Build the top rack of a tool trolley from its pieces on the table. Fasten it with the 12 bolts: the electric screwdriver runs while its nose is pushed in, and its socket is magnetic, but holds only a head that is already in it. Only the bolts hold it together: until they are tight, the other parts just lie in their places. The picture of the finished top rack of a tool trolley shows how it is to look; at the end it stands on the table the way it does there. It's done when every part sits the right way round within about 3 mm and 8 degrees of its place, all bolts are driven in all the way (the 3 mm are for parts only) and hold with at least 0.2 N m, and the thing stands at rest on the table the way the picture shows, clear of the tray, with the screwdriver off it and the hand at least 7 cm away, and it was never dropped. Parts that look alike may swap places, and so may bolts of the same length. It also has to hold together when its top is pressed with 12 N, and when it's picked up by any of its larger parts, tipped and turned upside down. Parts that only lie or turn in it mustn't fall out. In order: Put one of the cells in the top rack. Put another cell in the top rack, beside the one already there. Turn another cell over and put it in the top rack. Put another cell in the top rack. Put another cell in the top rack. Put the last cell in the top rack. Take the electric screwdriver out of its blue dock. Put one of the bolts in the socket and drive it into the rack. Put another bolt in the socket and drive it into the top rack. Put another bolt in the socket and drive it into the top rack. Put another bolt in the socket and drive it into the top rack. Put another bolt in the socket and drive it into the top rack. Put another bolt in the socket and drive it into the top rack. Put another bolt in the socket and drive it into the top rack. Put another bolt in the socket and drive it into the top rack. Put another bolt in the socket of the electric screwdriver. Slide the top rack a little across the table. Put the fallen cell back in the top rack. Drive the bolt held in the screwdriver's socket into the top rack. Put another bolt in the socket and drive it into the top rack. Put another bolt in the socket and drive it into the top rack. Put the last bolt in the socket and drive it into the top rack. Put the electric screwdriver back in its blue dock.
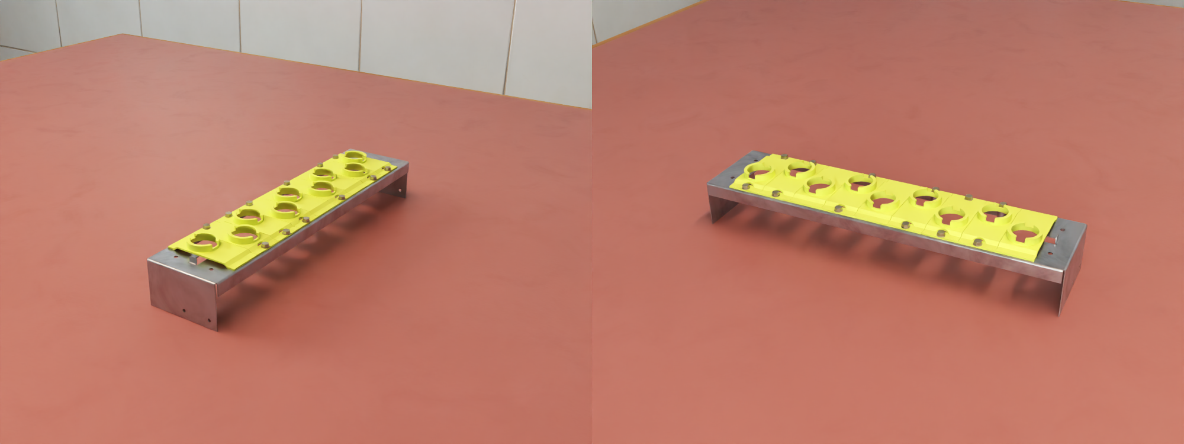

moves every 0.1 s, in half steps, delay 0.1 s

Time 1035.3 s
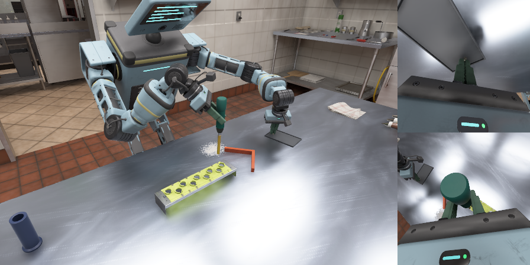C530 R522594435572570493490501401030e426609447 L591649511501596527400500501002e568589569

R522502488501552503500 L477458473486506510500
R526502486500560500500 L462466456477510513500
R522504486497556498500 L448476437467514517500e501498503
R518504488496544495500 L435484421459516521500
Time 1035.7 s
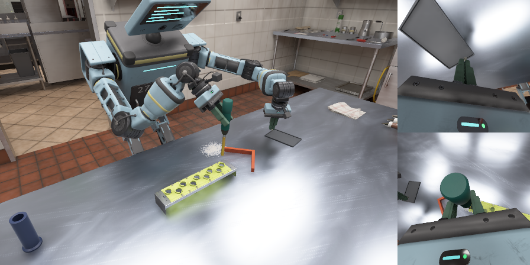C530 R526595432563571468454501411030e434607450 L586641505496598517400495506002e569587570

R510504492498528496500 L425486414454518522500
R505504496499516497500 L422486412452518521500
R503500499498508499500 L423484410451518520500
L425484411450518517500e492526497
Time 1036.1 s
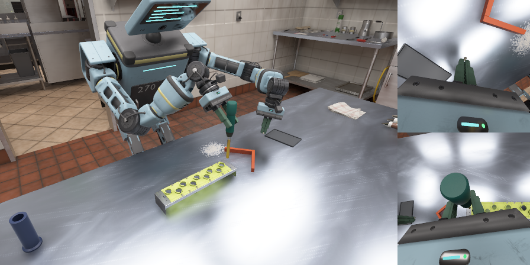C530 R529597430555569452434501425030e438606454 L571637487480597486404484523002e568591570

L425484411447516515500
L425482411448516513500
L428482416449514512500
L432482421450512510500
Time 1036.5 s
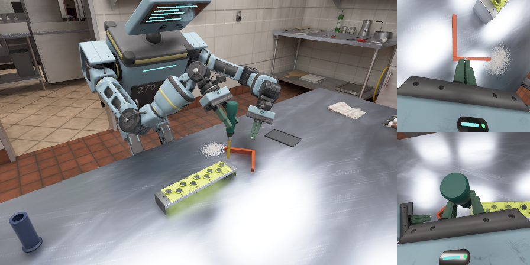C530 R529597430554569451433500426030e439606454 L554633467466583455410485541002e566598568

R500500500 L436488423453512509500e477542480
L436494423457510507500
L445506432468506505500
L453520440479504503500
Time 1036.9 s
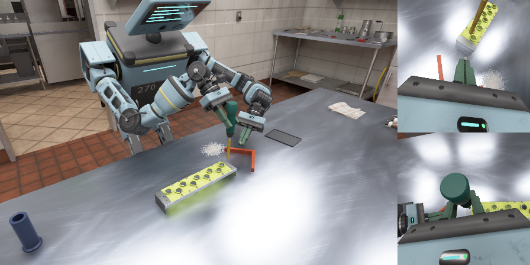C530 R529597430554569451433500426030e439606454 L539631450455560434415496553002e560607563

L463528451487502501500
L470532458
L478524464
L479516469
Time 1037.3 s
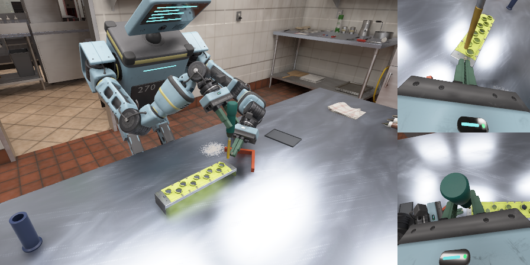C530 R529597430554569451433500426030e439606454 L531636439453552429416500555002e553613555

L486510478
L491510484
L496508492
L499508497
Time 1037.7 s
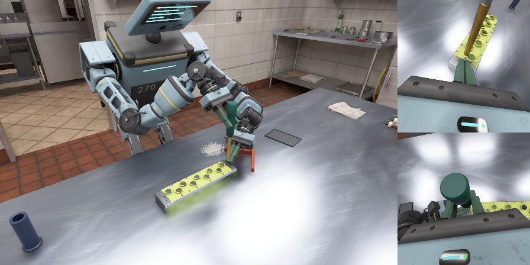C530 R529597430554569451433500426030e439606454 L527639433453552429416500555002e550614550

L500508500
L500510500
hold
hold
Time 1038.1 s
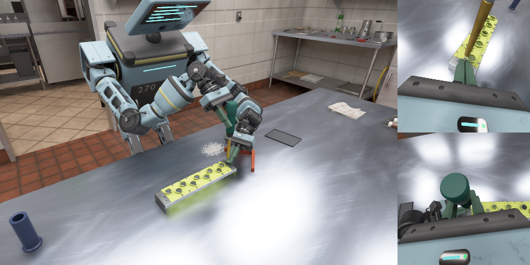C530 R529597431554569451433500426030e439606454 L527639433453551428416500555002e549615549

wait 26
R501504498
R501508498
R500510500
R500508500
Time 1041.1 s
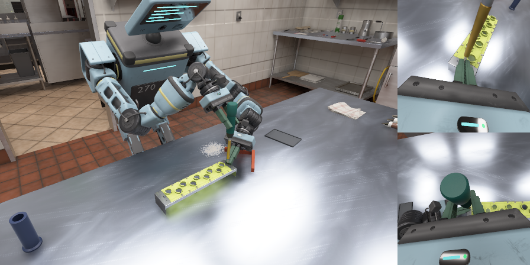C530 R529598430554569451433500426030e438607454 L527639433453551428416500555002e549615549

R501506498
R501504498
hold
hold
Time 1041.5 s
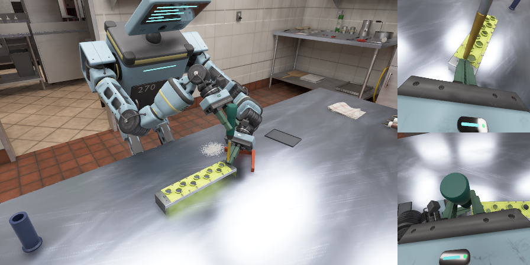C530 R529599430554569451433500426030e438608454 L527639433453551428416500555002e549615549

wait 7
R500500500
R500502500
hold
R498502499
R501502498
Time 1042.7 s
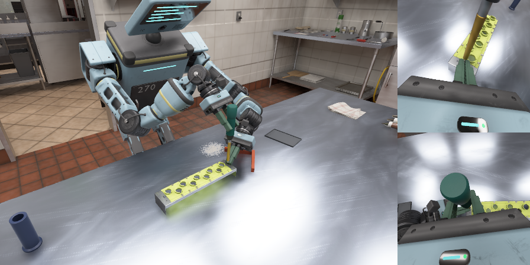C530 R529600430554569451433500426030e438608455 L527639433453551428416500555002e549615549

R501504498
hold
R502502501
hold
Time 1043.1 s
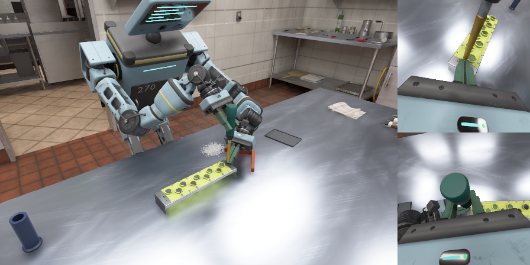C530 R529600430554569451433500426030e438608455 L527639433453551428416500555002e549615549

R499502502
R498502499
R498500496
hold
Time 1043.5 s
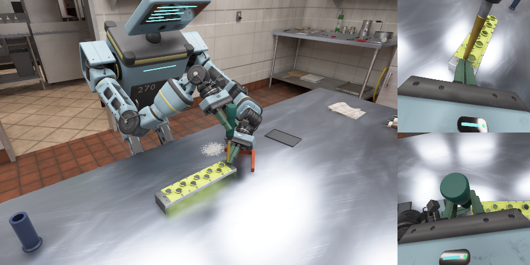C530 R529600431554568451433500426030e438608455 L527639433453551428416500555002e549615549

R501500498500496500500
R503500499500484500500
R503500502500472500500
R502498504500466500500
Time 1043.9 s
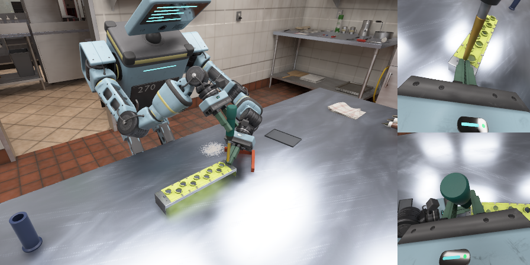C530 R529600430558569456440501420030e436609454 L527639433453551428416500555002e549615549

R502498504500464500500
R502500504500464500500
R502500504500464500500
R502502504500464500500
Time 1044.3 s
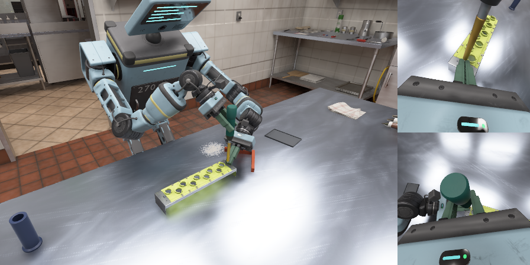C530 R530600431568568473464500407030e432610451 L527639433453551428416500555001e549615549

R502502504500464500500
R502502504500466500500
R501502503500466500500
R501502503500464500500
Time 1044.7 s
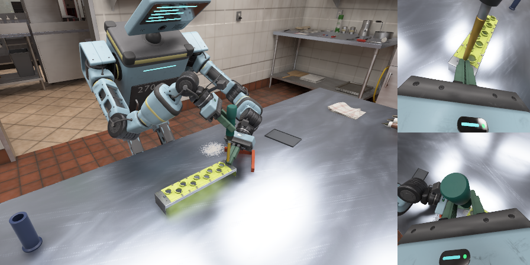C530 R530600432572568492490500401030e429608448 L527639433453551428416500555001e549615549

R501502503502464501500
R501502503500466500500
R501500503500466500500
R501500503500466500500
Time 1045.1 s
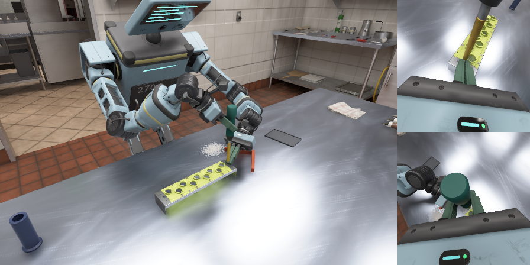C530 R530600433572568512517500401030e429605446 L527639433453551428416500555001e549615549

R499502504500464500500
R499500504500464500500
R499500502500466500500
R499500502500466500500
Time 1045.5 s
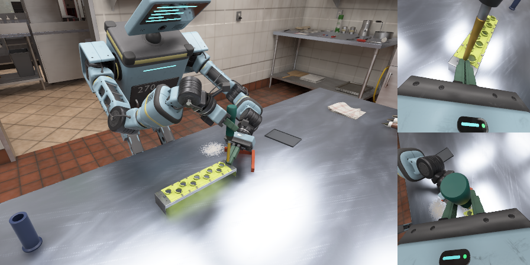C530 R530600434566569531543500410030e432600445 L527639433453551428416500555001e549615549

R499500502500468500500
R499500502500482500500
hold
R501500498500506500500
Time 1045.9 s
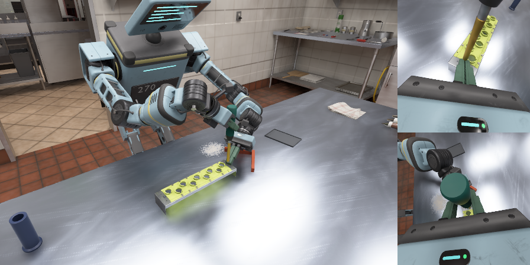C530 R529600435559569543559500419030e435594446 L527639433453551428416500555001e549615549

R501500498500512500500
R501500498500512500500
R501502498500508500500
hold
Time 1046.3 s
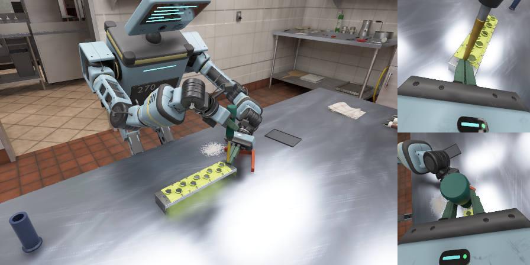C530 R529600434562569538553499415030e434596445 L527639433453551428416500555001e549615549

R501502498502502501500
hold
hold
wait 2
Re522520524
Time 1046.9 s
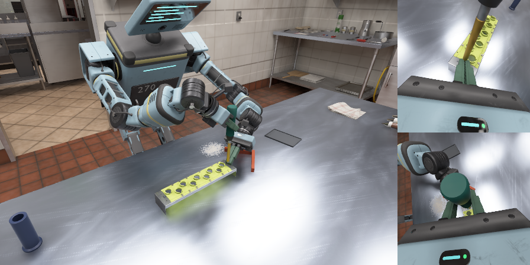C530 R530600434562569537552500414030e434597445 L527639433453551428416500555001e549615549

hold
hold
R501502498501500498500
hold
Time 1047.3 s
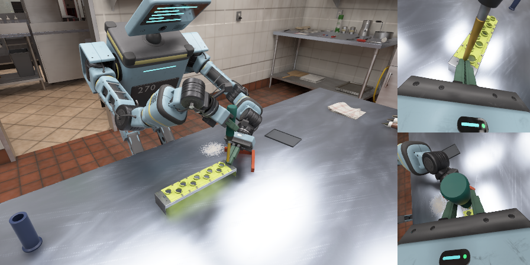C530 R530600434562569537552500414030e437599448 L527639433453551428416500555002e550615549

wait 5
L501508503
L501504503
L501502503
hold
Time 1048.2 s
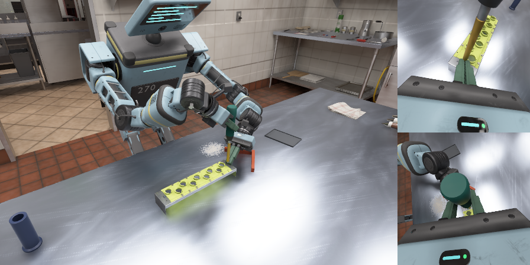C530 R529600434562569538552500414030e437599448 L527639433453552428416500554002e550615549

L501502503500500500515
L502502501500500500507
hold
hold
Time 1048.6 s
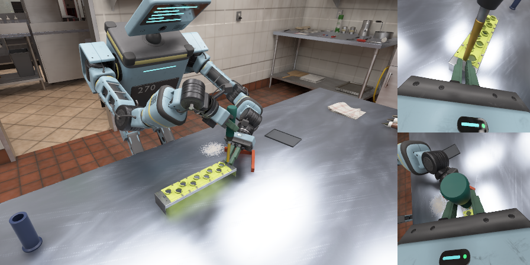C530 R530601434562569538552500414030e437599448 L527639433454552428416500554007e550615550

R500496500
R500494500
R498488499
R498484496500502500500
R498484489499510502500 L499504502
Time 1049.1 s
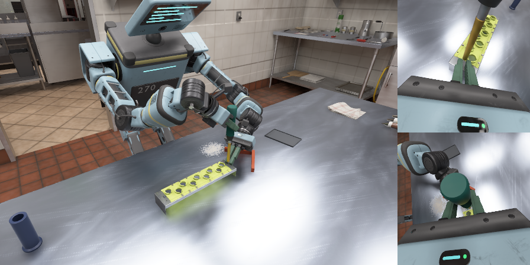C530 R530600434563568538552500414030e437599448 L527639433453552428416500554007e550615550

R499488480499526504500 L499506502e503494499
R501492474499542504500 L500508500
R503498466499558502500 L500510500
R504504465499562497500
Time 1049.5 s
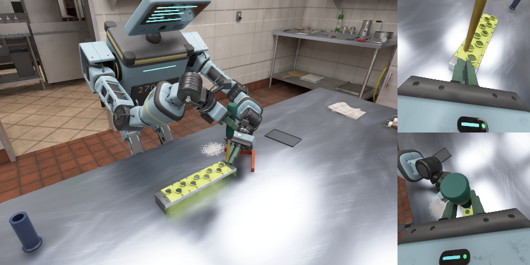C530 R529597430567570525534500406030e435600448 L527639433453551428416500554007e550614550

R504510472501552496500
R502514482501534496500
R501514491499516497500
R499512497
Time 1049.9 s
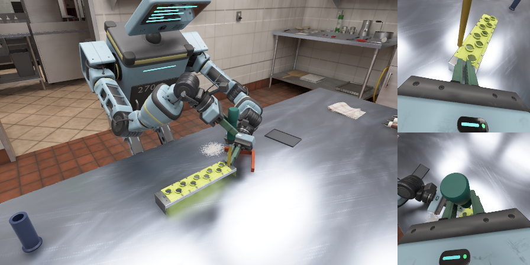C530 R530599424573569498497500400030e432607449 L527639433453551428416500554007e550614550

hold
hold
hold
hold
hold
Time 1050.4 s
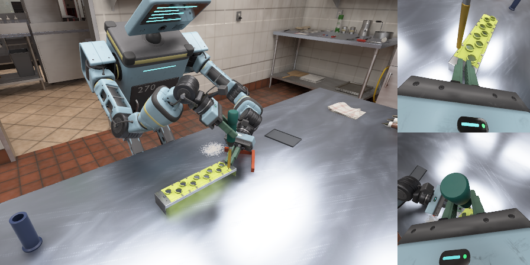C530 R530601424573569496495500400030e432608450 L527639433453551428416500554007e550614550

hold
hold
hold
hold
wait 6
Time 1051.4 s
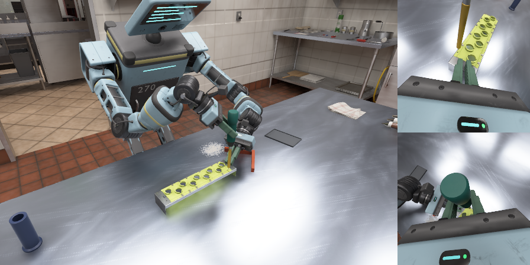C530 R530601424573569496495500400030e432608450 L527639433453551428416500554007e550614550

hold
hold
hold
hold
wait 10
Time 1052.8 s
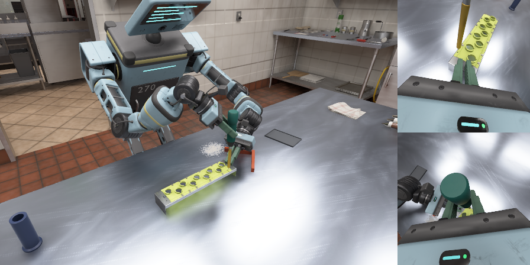C530 R530601424573569496495500400030e432608450 L527639433453551428416500554007e550614550

hold
hold
hold
hold
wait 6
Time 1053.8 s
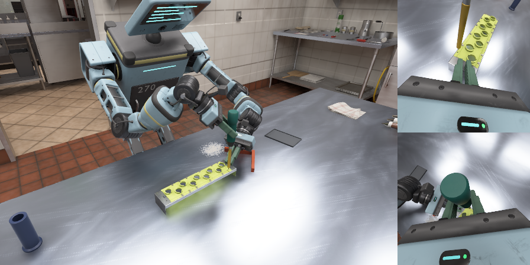C530 R530601424573569496495500400030e432608450 L527639433453551428416500554007e550614550

hold
hold
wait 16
R501500498
R501504498
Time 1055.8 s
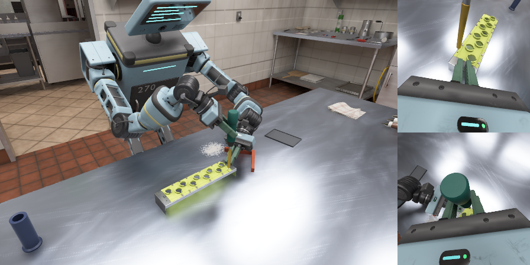C530 R530601424573569496495500400030e432608450 L527639433453551428416500554007e550614550

R502508501
R502510501
R500508500
R500506500
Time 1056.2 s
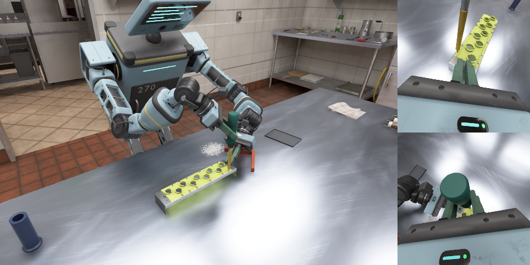C530 R530603424573568496495500400030e432609450 L527639433453551428416500554007e550614550

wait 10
R500502500
hold
R499502497
hold
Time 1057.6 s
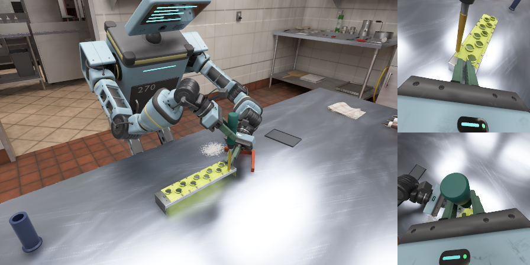C530 R530603424573568496495500400030e431609450 L527639433453551428416500554007e550614550

R501504498
R502502501
hold
R499502502
